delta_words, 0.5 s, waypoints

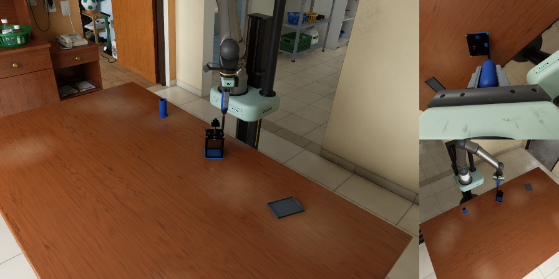R 90 613 1280, -1 100 0, -4 0 100, 31. Base. Camera 848, 2 53 85, 100 -4 0

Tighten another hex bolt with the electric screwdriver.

R up 1 tipaway 0 close 10
